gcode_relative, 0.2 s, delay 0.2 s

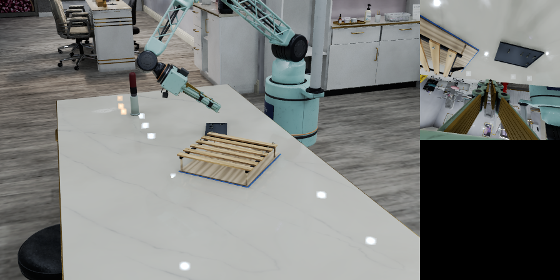R 557 420 138, -79 24 -57, -25 -97 -5, 5. Base. Camera 1115 2313 786, -25 -89 -38, -96 28 -1

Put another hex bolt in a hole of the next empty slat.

G91 G1 X13.3 Y22.2 Z24.8 A-1.7 B-6.8 C2.6 S0.0
